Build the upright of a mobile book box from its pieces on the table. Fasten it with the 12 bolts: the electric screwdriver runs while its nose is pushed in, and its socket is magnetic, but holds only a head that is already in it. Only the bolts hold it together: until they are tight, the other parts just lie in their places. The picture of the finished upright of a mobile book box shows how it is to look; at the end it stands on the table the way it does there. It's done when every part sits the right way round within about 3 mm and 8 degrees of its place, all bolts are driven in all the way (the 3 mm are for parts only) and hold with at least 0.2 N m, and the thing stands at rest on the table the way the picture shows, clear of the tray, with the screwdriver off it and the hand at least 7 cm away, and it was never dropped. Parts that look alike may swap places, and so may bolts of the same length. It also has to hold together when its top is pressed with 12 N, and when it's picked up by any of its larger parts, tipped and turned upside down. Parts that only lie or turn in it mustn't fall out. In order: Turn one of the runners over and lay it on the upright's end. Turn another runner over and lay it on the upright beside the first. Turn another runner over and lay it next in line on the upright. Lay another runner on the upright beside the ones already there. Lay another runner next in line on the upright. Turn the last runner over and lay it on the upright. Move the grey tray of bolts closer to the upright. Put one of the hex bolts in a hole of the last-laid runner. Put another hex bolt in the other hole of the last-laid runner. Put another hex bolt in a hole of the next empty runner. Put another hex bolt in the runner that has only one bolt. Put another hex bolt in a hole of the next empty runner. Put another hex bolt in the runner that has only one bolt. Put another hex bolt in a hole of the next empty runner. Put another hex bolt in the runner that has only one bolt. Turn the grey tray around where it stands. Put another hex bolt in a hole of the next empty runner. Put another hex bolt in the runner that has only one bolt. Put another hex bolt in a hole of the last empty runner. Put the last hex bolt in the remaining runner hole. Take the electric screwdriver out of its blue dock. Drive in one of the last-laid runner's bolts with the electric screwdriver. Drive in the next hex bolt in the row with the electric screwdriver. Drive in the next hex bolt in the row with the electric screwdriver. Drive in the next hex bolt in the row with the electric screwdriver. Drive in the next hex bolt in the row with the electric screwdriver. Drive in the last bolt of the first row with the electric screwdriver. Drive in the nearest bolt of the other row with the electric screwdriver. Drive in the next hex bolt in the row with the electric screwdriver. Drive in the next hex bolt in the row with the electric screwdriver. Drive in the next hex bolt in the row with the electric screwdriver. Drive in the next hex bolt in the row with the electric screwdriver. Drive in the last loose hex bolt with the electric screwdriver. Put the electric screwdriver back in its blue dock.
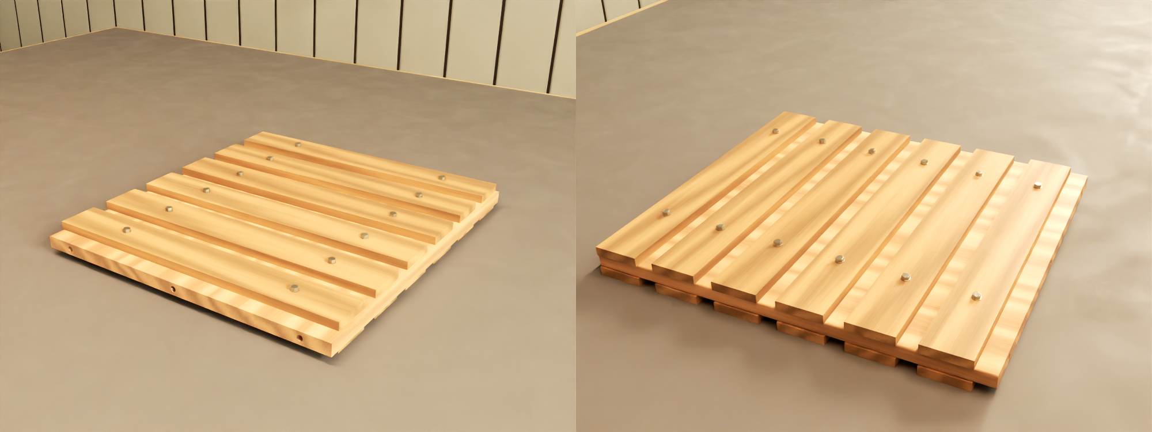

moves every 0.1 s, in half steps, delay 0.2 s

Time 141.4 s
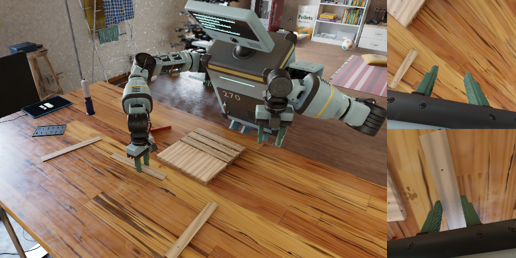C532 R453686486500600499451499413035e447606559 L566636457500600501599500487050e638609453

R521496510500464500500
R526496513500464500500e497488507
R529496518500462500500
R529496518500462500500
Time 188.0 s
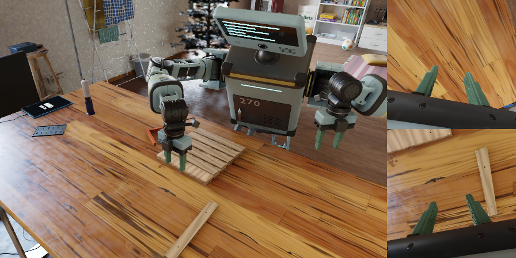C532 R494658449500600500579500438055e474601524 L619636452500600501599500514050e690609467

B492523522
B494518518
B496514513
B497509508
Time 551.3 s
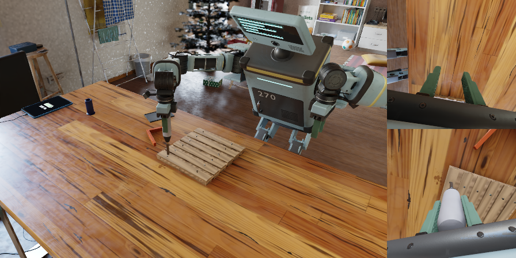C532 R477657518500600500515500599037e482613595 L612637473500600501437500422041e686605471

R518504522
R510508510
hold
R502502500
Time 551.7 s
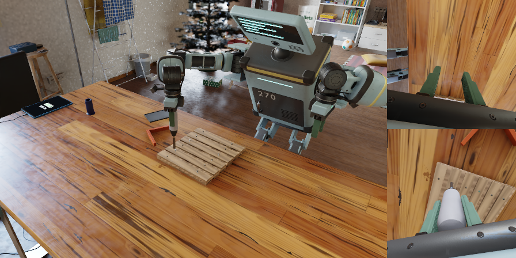C532 R481657524500600500515500599037e480613600 L612637473500600501437500422041e686605471

hold
hold
hold
hold
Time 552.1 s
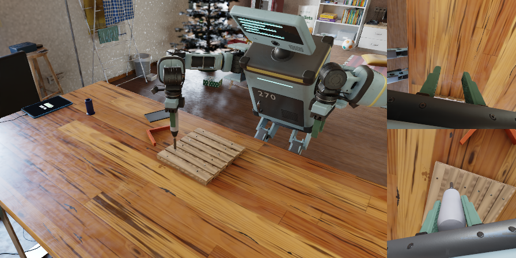C532 R482658524500600500515500599037e480614600 L612637473500600501437500422041e686605471

hold
hold
R500500500
R502502500
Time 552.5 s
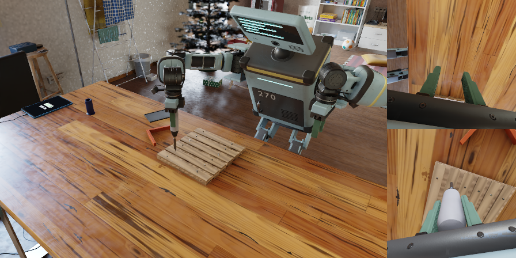C532 R482658524500600500515500599037e480614600 L612637473500600501437500422041e686605471

R502504500
hold
R500502502
R500504502
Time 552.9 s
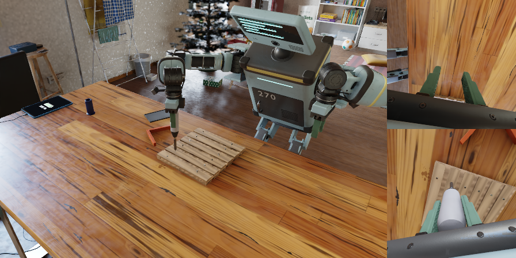C532 R482659524500600500515500599037e480614600 L612637473500600501437500422041e686605471

R500498500
hold
hold
hold
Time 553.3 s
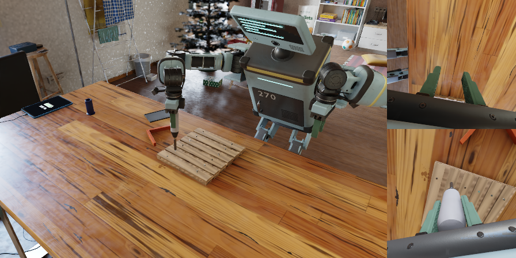C532 R482659524500600500515500599037e480614600 L612637473500600501437500422041e686605471

hold
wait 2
R500500500
R500506500
R500510500
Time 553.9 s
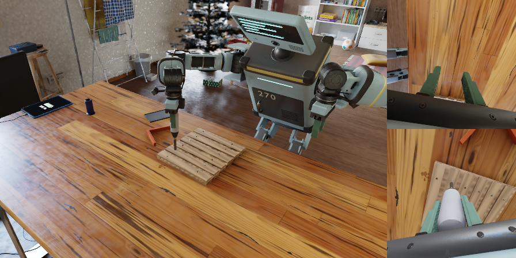C532 R482659524500600500515500599037e480614600 L612637473500600501437500422041e686605471

R500510500
R500510500
R500512500
hold
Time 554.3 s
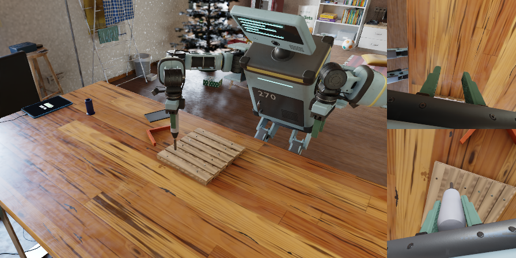C532 R482660524500600500515500599037e480615600 L612637473500600501437500422041e686605471

R500510502
hold
R500512500
R500512500
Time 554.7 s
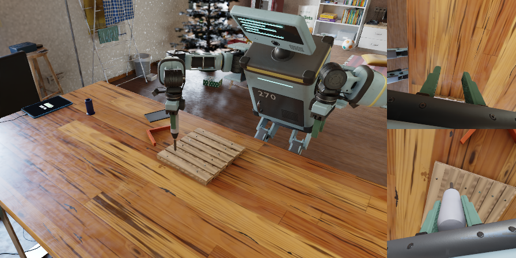C532 R482661524500600500515500599037e479615601 L612637473500600501437500422041e686605471

R500512500
R500512502
hold
R500514500
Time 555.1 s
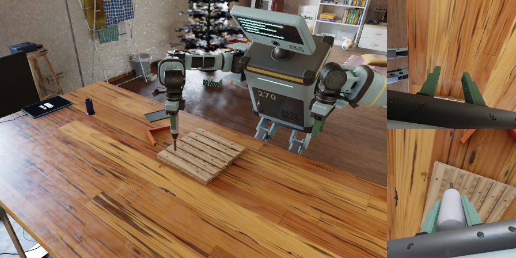C532 R482661524500600500515500599037e480615601 L612637473500600501437500422041e686605471

hold
hold
hold
R500514500
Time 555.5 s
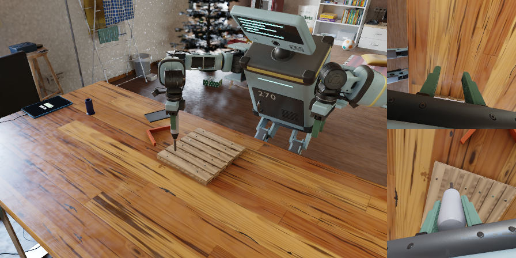C532 R482661524500600500515500599037e480615601 L612637473500600501437500422041e686605471

hold
R500514500
hold
hold
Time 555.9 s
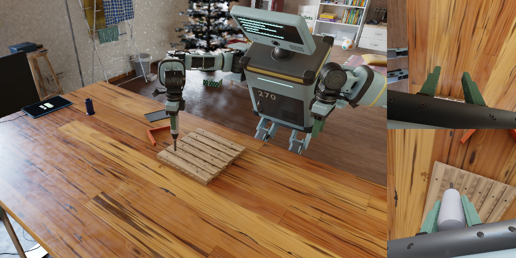C532 R482661524500600500515500599037e480615600 L612637473500600501437500422041e686605471

R500514500
hold
R500514500
hold
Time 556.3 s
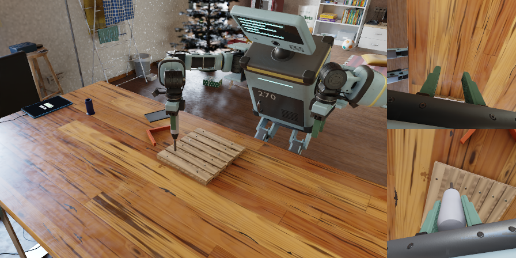C532 R482661524500600500515500599037e480615600 L612637473500600501437500422041e686605471

R500516500
hold
R500514500
hold
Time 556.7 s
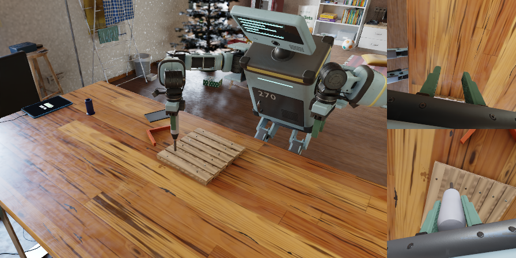C532 R482662524500600500515500599037e480615600 L612637473500600501437500422041e686605471

hold
R500514500
hold
R500514500
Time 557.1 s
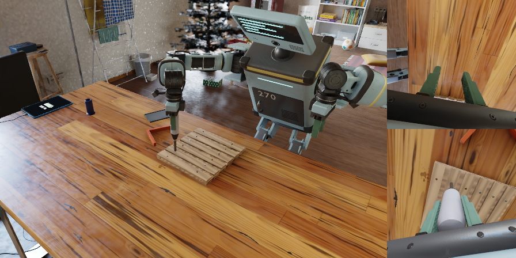C532 R482662524500600500515500599037e480616600 L612637473500600501437500422041e686605471

hold
R500514500
hold
R500516500
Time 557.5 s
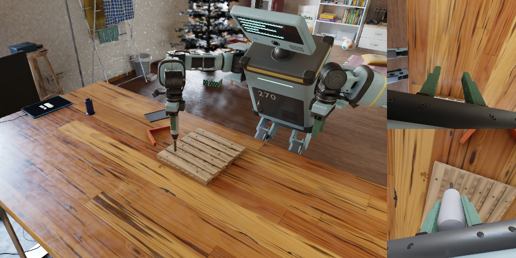C532 R482662524500600500515500599037e480616600 L612637473500600501437500422041e686605471

hold
R500514500
hold
hold
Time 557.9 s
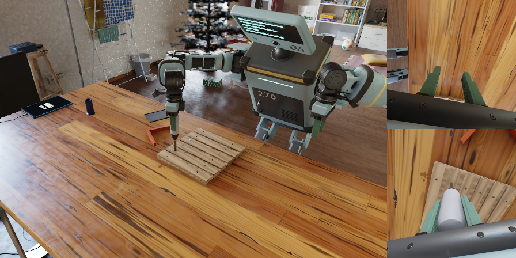C532 R482662524500600500515500599037e480616600 L612637473500600501437500422041e686605471

hold
hold
hold
hold
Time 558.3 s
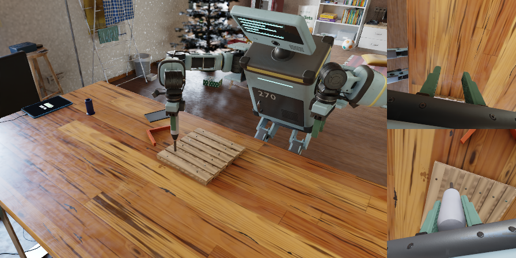C532 R482662524500600500515500599037e480616600 L612637473500600501437500422041e686605471

hold
hold
hold
hold
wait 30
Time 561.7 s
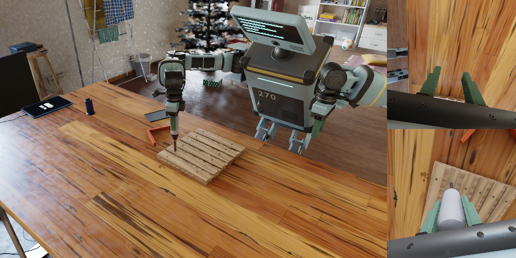C532 R482662524500600500515500599037e480616600 L612637473500600501437500422041e686605471

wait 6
R500510502
R500492502
R503472505
R518470522
R531472538
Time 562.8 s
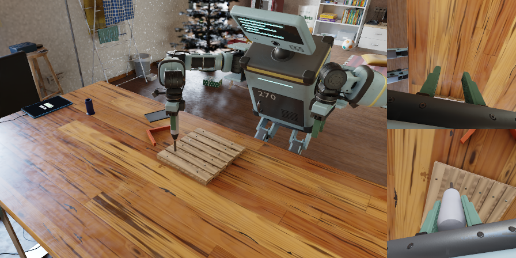C532 R482661524500600500515500599037e479615601 L612637473500600501437500422041e686605471

R535484543
R530494536
R518504522
R510508512
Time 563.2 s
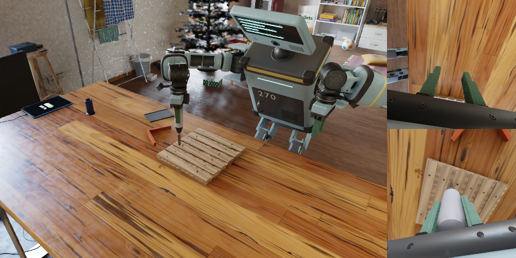C532 R488656532500600500515500599037e478614608 L612637473500600501437500422041e686605471

hold
hold
hold
hold
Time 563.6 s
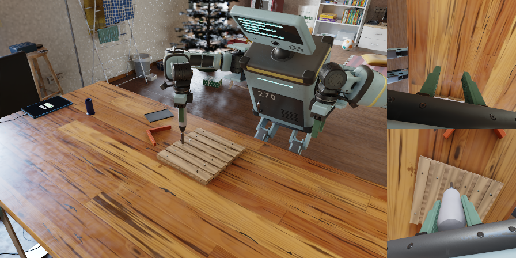C532 R490658534500600500515500599037e478615609 L612637473500600501437500422041e686605471

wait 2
R500498500
R500502500
R500506500
R500506500
R502504500
R502502500
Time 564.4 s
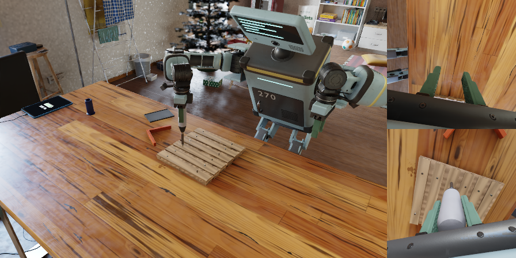C532 R490659534500600500515500599037e478615609 L612637473500600501437500422041e686605471

R500504500
R500506500
R500498500
hold
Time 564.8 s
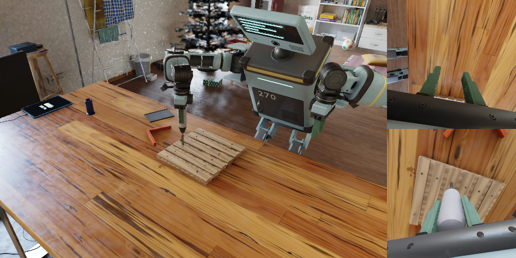C532 R490659534500600500515500599037e478615609 L612637473500600501437500422041e686605471

hold
hold
hold
hold
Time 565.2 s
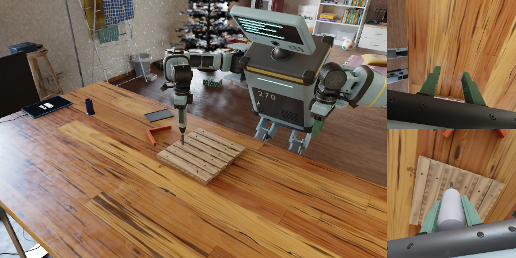C532 R490659534500600500515500599037e478615609 L612637473500600501437500422041e686605471

R500500500
R500504500
R500508500
R500510500
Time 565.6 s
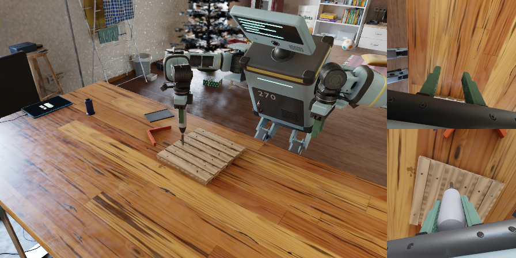C532 R490659534500600500515500599037e478615609 L612637473500600501437500422041e686605471

R500510500
R500510500
R500510500
R500510500
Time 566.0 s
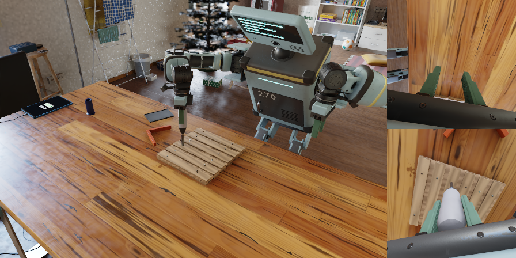C532 R490660534500600500515500599037e477616609 L612637473500600501437500422041e686605471

R500510502
R502512502
R500512500
hold
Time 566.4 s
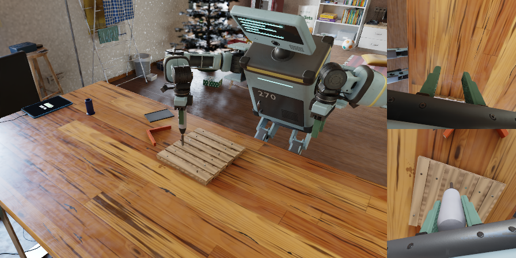C532 R490661534500600500515500599037e477616609 L612637473500600501437500422041e686605471

R500512500
hold
R500512500
R500514500
